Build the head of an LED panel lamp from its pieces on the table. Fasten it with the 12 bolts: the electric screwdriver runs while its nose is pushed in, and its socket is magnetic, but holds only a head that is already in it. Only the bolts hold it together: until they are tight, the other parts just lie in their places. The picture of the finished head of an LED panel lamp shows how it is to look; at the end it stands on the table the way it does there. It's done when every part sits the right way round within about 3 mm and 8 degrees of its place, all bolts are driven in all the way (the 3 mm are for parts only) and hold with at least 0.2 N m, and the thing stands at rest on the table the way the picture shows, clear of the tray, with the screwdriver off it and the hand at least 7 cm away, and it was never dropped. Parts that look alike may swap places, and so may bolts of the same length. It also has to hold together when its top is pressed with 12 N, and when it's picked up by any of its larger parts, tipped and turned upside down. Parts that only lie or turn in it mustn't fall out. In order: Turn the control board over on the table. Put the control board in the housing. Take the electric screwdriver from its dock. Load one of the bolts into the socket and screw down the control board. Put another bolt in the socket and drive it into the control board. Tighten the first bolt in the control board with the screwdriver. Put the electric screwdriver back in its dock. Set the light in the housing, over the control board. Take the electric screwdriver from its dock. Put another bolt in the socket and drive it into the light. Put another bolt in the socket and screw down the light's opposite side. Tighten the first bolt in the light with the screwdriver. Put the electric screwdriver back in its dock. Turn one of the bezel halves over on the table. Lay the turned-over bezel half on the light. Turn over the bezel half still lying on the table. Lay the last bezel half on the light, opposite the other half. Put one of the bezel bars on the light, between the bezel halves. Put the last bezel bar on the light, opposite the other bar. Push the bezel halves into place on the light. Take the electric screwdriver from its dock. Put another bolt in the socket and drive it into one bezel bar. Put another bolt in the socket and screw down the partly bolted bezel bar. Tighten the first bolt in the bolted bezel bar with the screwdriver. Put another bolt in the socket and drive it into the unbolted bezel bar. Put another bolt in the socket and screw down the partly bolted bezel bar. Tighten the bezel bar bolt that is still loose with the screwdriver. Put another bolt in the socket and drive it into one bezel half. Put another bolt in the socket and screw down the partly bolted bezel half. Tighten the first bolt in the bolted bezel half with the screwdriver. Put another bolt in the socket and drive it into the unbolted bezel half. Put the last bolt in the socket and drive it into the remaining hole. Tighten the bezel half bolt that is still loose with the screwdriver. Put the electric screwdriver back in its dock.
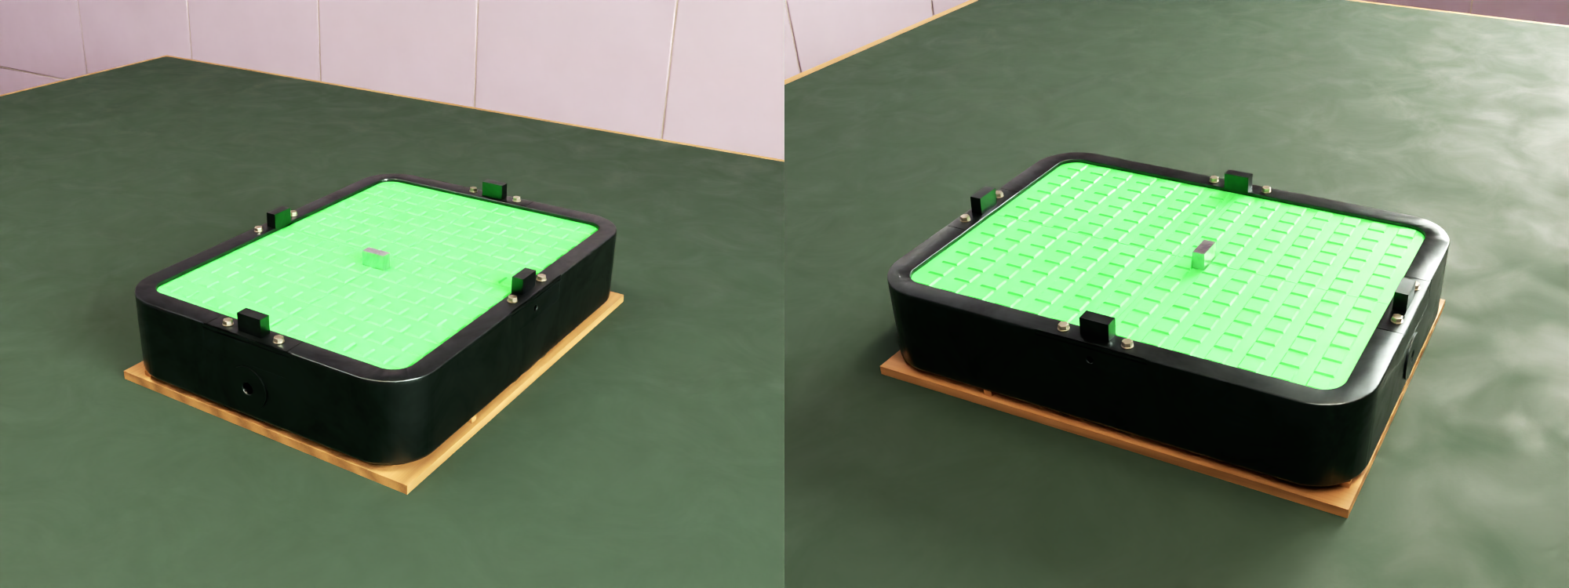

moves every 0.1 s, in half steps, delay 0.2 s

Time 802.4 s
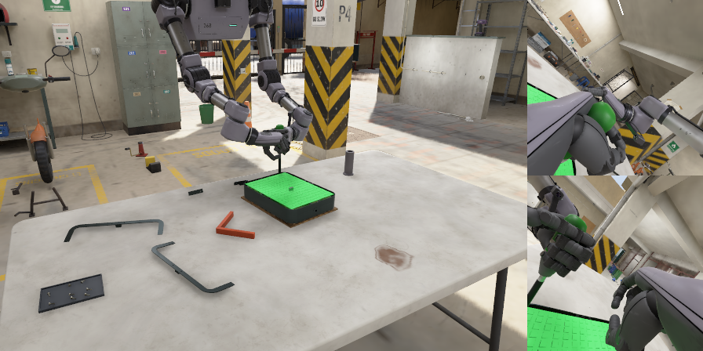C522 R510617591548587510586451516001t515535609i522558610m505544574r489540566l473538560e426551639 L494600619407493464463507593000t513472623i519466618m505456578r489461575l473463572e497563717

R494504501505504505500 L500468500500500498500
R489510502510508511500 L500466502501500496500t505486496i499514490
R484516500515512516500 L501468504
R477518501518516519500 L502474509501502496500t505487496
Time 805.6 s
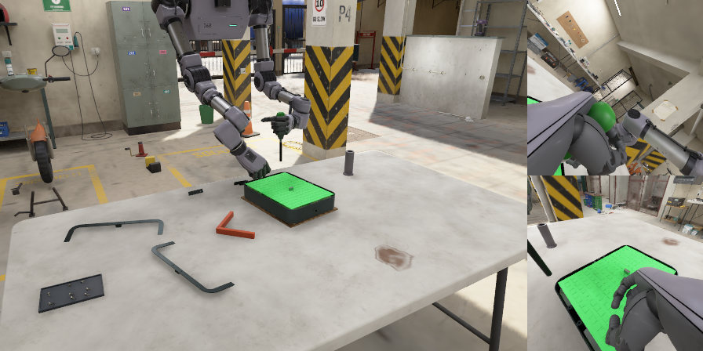C522 R487635594505586551589519459001t515535609i522558610m505544574r489540566l473538560e426551639 L494589622407493465464508593000t513475623i519468617m505456577r489461575l473463572e492565725

B522490500
Li499518485 B532485500
B541481499
B549477499
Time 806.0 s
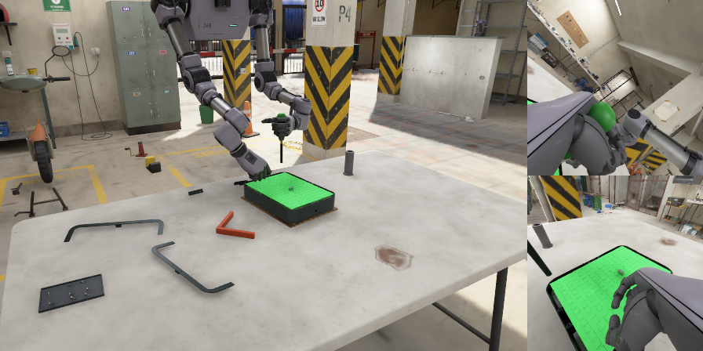C522 R488635586505586551589519459001t515535609i522558610m505544574r489540566l473538560e427551630 L496589613407493464464508593000t513475623i519469617m505456577r489461575l473463572e493565716

B555475500
B558473500
Li499518484 B561471500
Li499519484 B562471499
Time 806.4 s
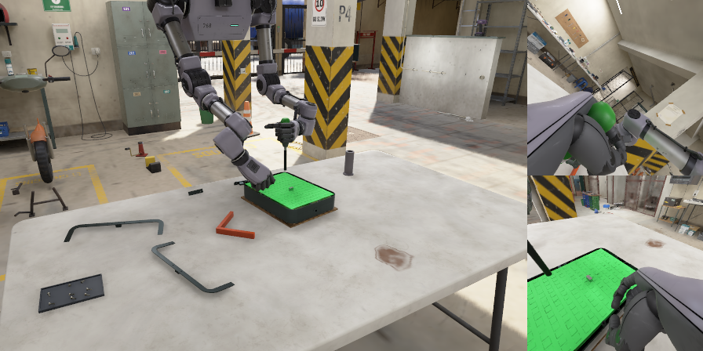C522 R492635561505586551589519459001t515535609i522558610m505544574r489540566l473538560e431551605 L499589588407493465464508593000t513475623i519469617m505456577r489461575l473463572e497565692

B560472499
B556474499
B553475500
B547478500
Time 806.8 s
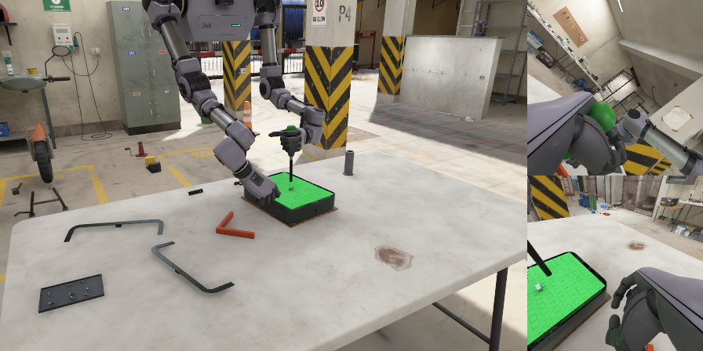C522 R495635532505586551589519459001t515535609i522558610m505544574r489540566l473538560e435551577 L503589560407493465464508593000t513475623i519469617m505456577r489461575l473463572e501565663

B537483500
B529487500
B520491500
B510495500
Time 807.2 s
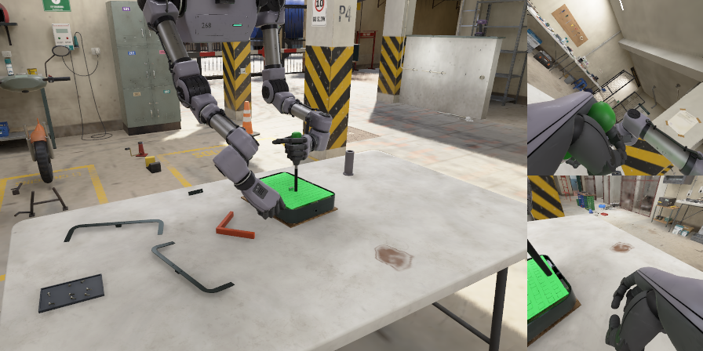C522 R498635514505586551589519459001t515535609i522558610m505544574r489540566l473538560e438551558 L506589541407493465465508593000t513475623i519469617m505456577r489461575l473463572e504565645

hold
hold
hold
hold
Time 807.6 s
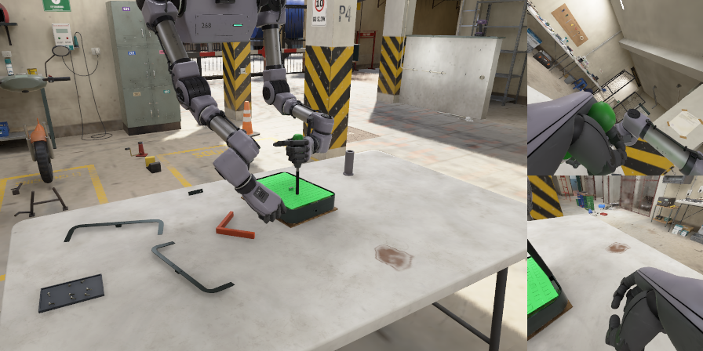C522 R498635511505586551589519459001t515535609i522558610m505544574r489540566l473538560e438551556 L506589538407493465465508593000t513475623i519469617m505456577r489461575l473463572e504565642

hold
hold
hold
hold
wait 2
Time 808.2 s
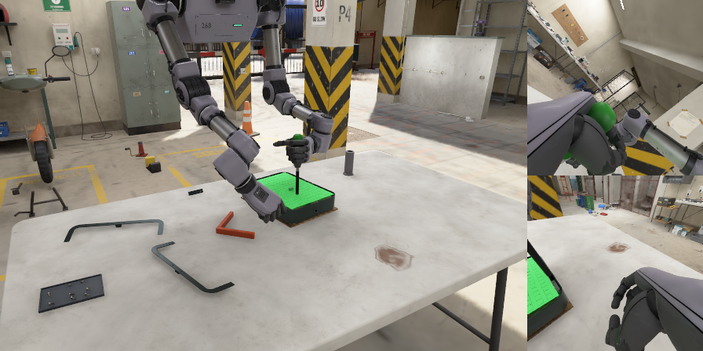C522 R498635511505586551589519458001t515535609i522558610m505544574r489540566l473538560e438551556 L506589538407493465464508593000t513475623i519469616m505456577r489461575l473463572e504565642

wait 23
L500500500
L500504500
R502500499 L500510500
R505500497 L502520499
L502528499
L502534499
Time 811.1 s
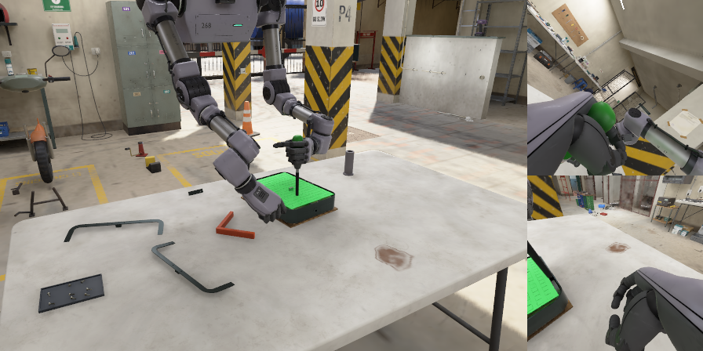C522 R499635511505586551589519458001t515535609i522558610m505544574r489540566l473538560e438550555 L506591538407493465464508593000t513475623i519469616m505456577r489461575l473463572e505564641

R500500500 L500538500
L502538499
L503532497
L502518499
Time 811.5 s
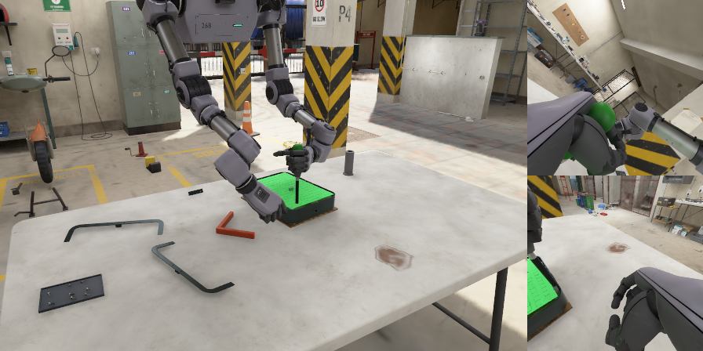C522 R499635511505586551589519458001t515535609i522558610m505544574r489540566l473538560e439550555 L506599538407493465464508593000t513475623i519469616m505456577r489461575l473463572e509563637

Li499518485
hold
hold
hold
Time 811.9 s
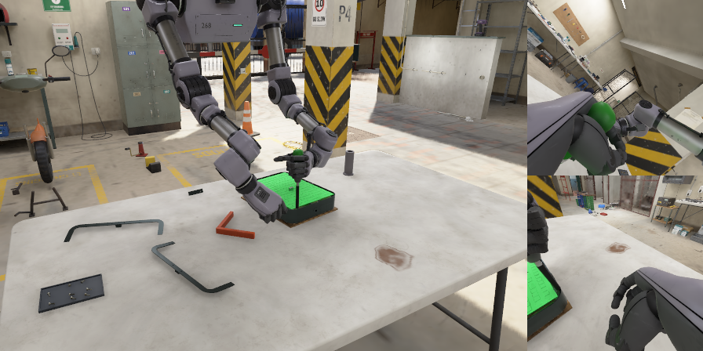C522 R499635511505586551589519458001t515535609i522558610m505544574r489540566l473538560e439550555 L507602538407493465464508593000t513475623i519469617m505456577r489461575l473463572e510563635

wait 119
Li499518485
hold
hold
hold
hold
hold
hold
hold
hold
hold
hold
hold
hold
hold
hold
hold
hold
hold
hold
hold
hold
hold
hold
hold
hold
hold
hold
hold
hold
hold
hold
hold
hold
L500500498502500499500
hold
L502498499504500499500
L505498497506500499500
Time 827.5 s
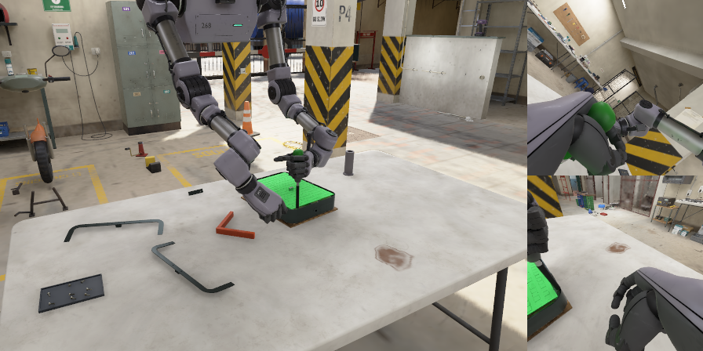C522 R499635511505586551589519458001t515535609i522558610m505544574r489540566l473538560e439550555 L507602538407494465464507593000t513475623i519469616m505456577r489461575l473463572e510563635

L505500497506500499500
L503500497507500498500
L503500497
hold
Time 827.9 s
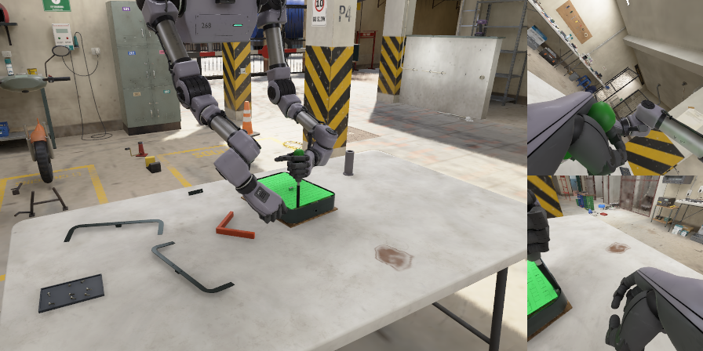C522 R499635511505586551589519458001t515535609i522558610m505544574r489540566l473538560e439550555 L507602537407495465465504593000t513475623i519469616m505456577r489461575l473463572e509563636

hold
hold
hold
hold
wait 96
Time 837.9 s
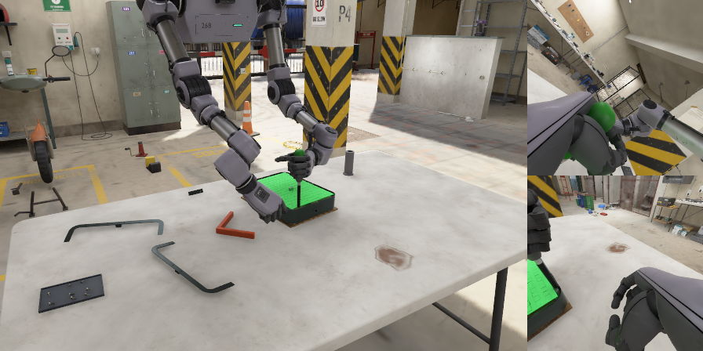C522 R499635511505586551589519458001t515535609i522558610m505544574r489540566l473538560e439550555 L508602537407496465465503593000t513475623i519469616m505456577r489461575l473463572e509563636

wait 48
B500499501
B499497503
B499496504
hold
hold
hold
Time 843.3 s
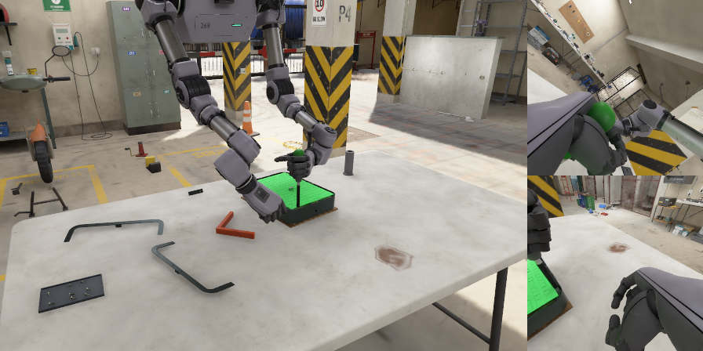C522 R499635511505586551589519459001t515535609i522558610m505544574r489540566l473538560e438550554 L507602537407495464464503593000t513475623i519469616m505456577r489461575l473463572e508563636

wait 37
Li499518485
hold
hold
B500500499
B500501497
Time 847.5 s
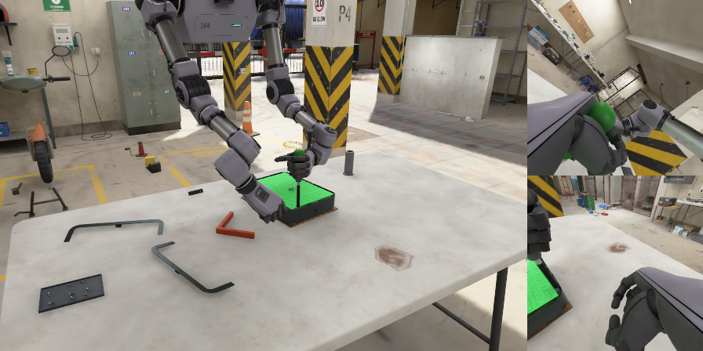C522 R499635511505586551589519459001t515535609i522558610m505544574r489540566l473538560e438550554 L507602537407496464464503593000t513475623i519469616m505456577r489461575l473463572e508563636

hold
hold
hold
hold
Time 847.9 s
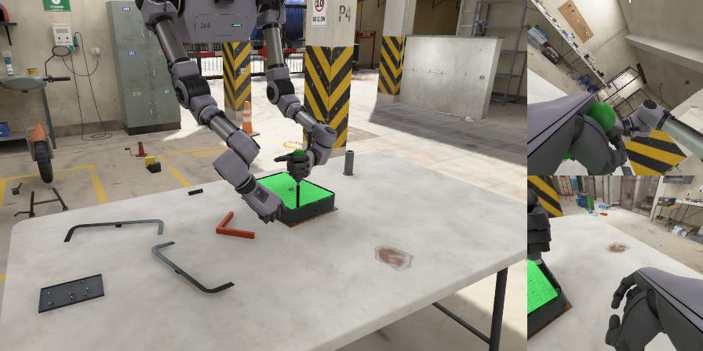C522 R498635510505586551589519459001t515535609i522558610m505544574r489540566l473538560e438550555 L507602537407496464464503593000t513475623i519469616m505456577r489461575l473463572e508563635

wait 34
R500504500e500504500 L500504500
R500510500e500510500 L500510500e500510500
R500514500e500514500 L500512500e500514500
R500512500e500514500 L500512500e500514500
R500496500e500498500 L500498500e500496500
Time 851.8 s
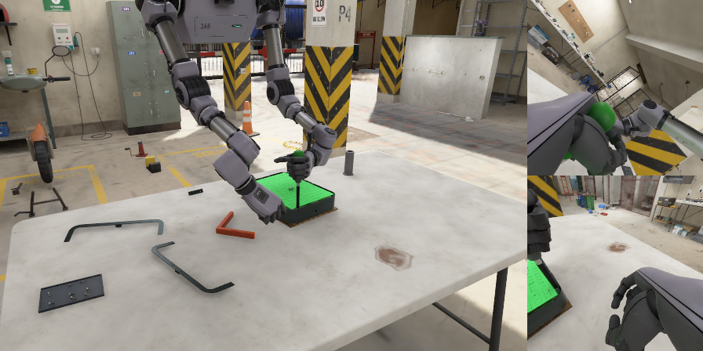C522 R498637511505586551589519459001t515535609i522558610m505544574r489540566l473538560e438552555 L507603537407495464464503593000t513475623i519469616m505456577r489461575l473464572e508565635

R500492500
hold
hold
hold
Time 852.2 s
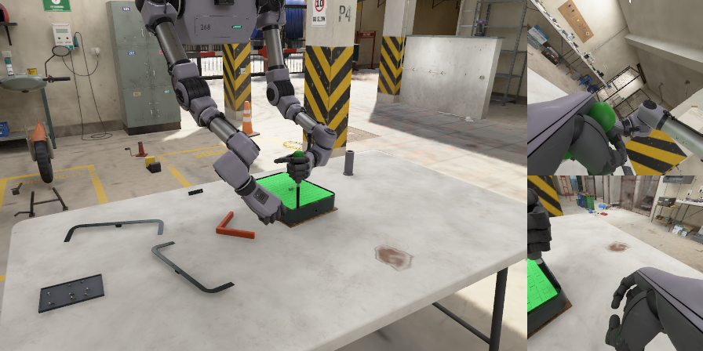C522 R499636510505586551589519459001t515535609i522558610m505544574r489540566l473538560e438551554 L507603537407496464464503593000t513475623i519469616m505456577r489461575l473463572e509564635

L500500500
hold
hold
hold
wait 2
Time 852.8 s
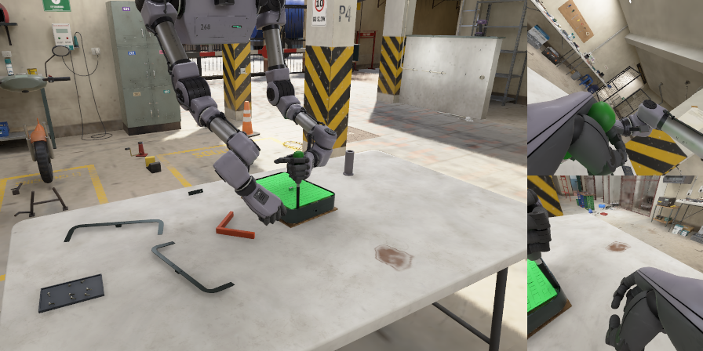C522 R498637511505586551589519459001t515535609i522558610m505544574r489540566l473538560e438551555 L507603537407496464464503593000t513475623i519469616m505456577r489461575l473463572e509564635

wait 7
R500496500 L500496500
R500492500e500492500 L500490500e500492500
R500490500 L500488500
hold
hold
hold
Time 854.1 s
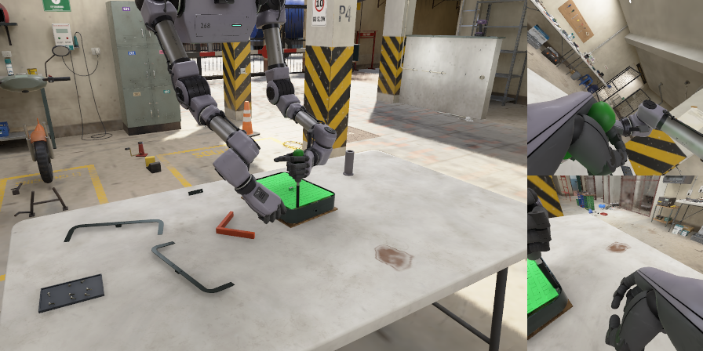C522 R499635510505586551589519459001t515535609i522558610m505544574r489540566l473538560e438550555 L507601537407496464464503593000t513475623i519469616m505456577r489461575l473463572e508563636

hold
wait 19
R500504500 L500504500
R500510500e500506498 L500510500e503506497
R500514500e500512500 L500514498e502512499
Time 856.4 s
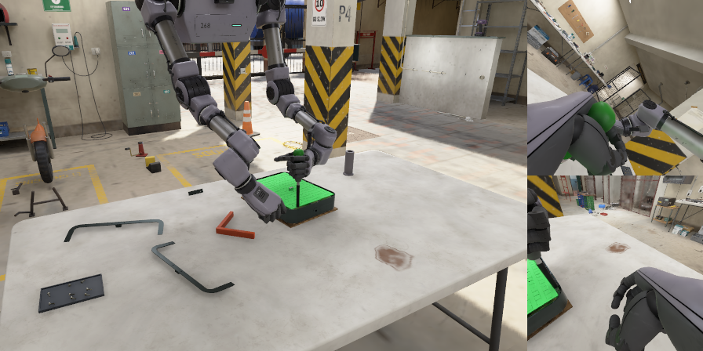C522 R498635511505586551589519459001t515535609i522558610m505544574r489540566l473538560e438550555 L507602537407496464464503593000t513475623i519469616m505456577r489461575l473463572e508563636

R500514500e500516502 L500512500e500516500
R500498500e500498500 L500498500e500498500
hold
hold
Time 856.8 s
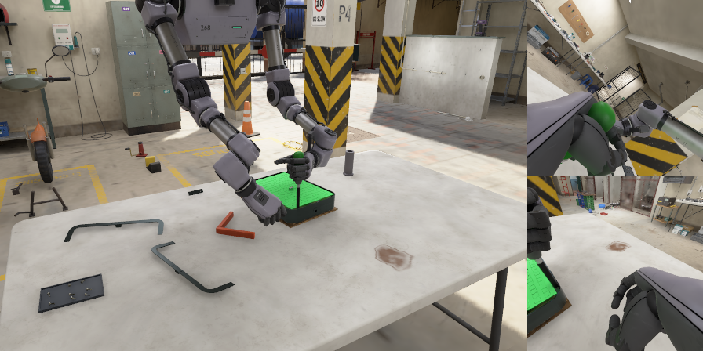C522 R498638511505586551589519459001t515535609i522558610m505544574r489540566l473538560e438552555 L507604537407496465464503593000t513475623i519469616m505456577r489461575l473463572e508565635

hold
hold
L500500500
hold
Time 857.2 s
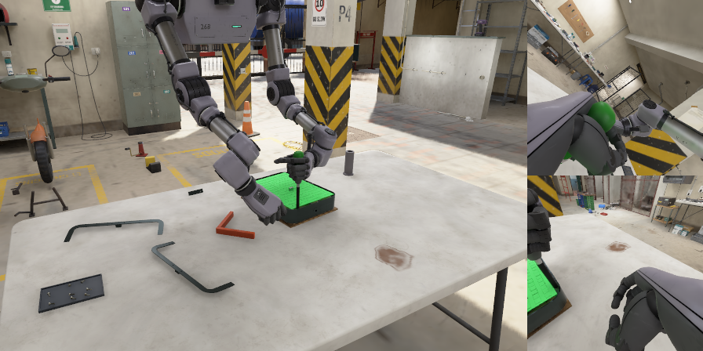C522 R498637511505586551589519459001t515535609i522558610m505544574r489540566l473538560e438551554 L507603537407496465464503593000t513475623i519469616m505456577r489461575l473463572e509564635

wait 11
R500496500 L500496500
R500490500e500492500 L500490500e500492500
R500490500 L500488500
hold
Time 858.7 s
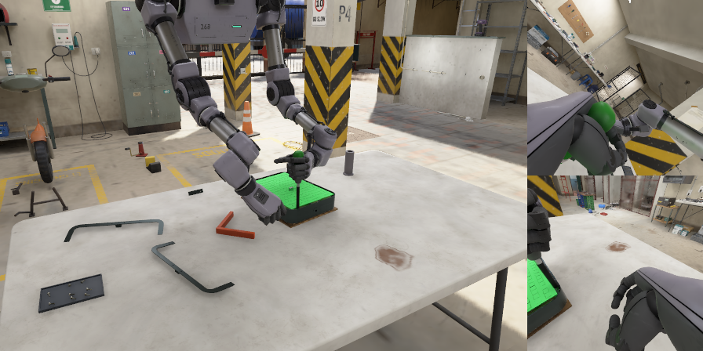C522 R498636511505586551589519459001t515535609i522558610m505544574r489540566l473538560e438551555 L507602537407496465464503593000t513475623i519469616m505456577r489461575l473463572e508564635

hold
hold
hold
hold
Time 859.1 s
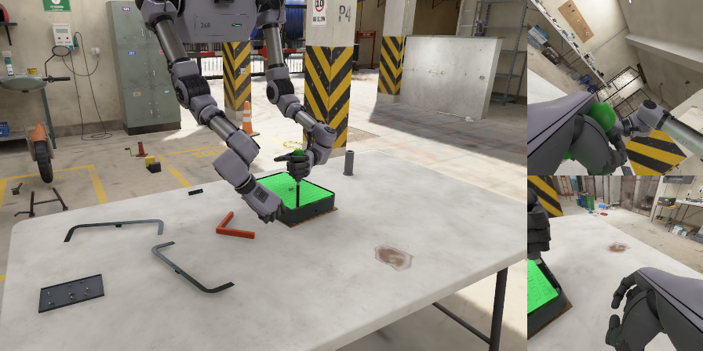C522 R498635511505586551589519459001t515535609i522558610m505544574r489540566l473538560e438550555 L507602537407496464464503593000t513475623i519469616m505456577r489461575l473464572e508563636

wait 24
B500498502
B501497505
B501497505
hold
hold
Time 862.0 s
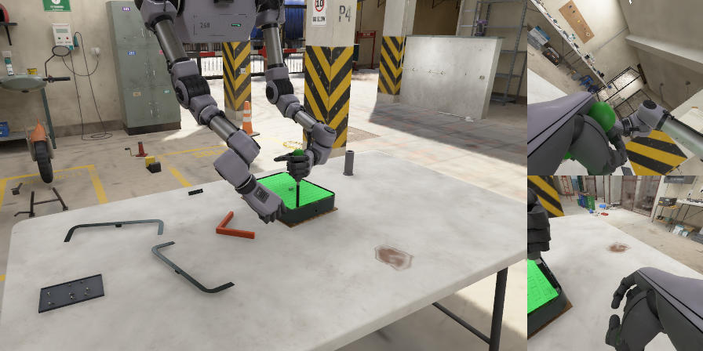C522 R499635510505586551589519460001t515535609i522558610m505544574r489540566l473538560e438550554 L507602537407495463463503593000t513475623i519469616m505456577r489461575l473463572e508563636

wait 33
Li499517485
hold
R500504500 L500502500
R500508500e500508500 L500508500e500508500
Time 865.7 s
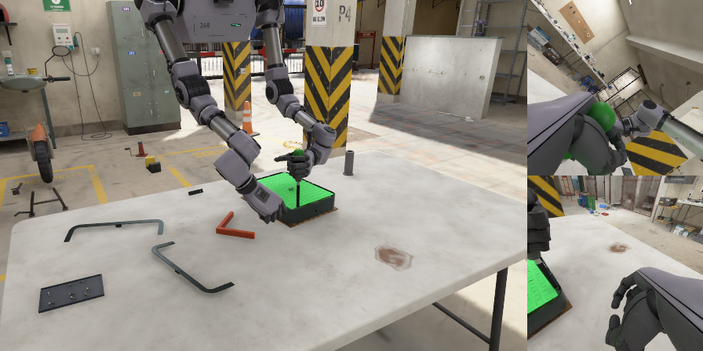C522 R499635510505586551589519460001t515535609i522558610m505544574r489540566l473538560e438550554 L507602537407496463463503593000t513475623i519469616m505456577r489461575l473464572e508563636

R500512500e500516502 L500512500e500516500
R500514500e500518502 L500514500e500518502
R500510500e500512500 L500510500
R500494500e500494500 L500496500e502494499
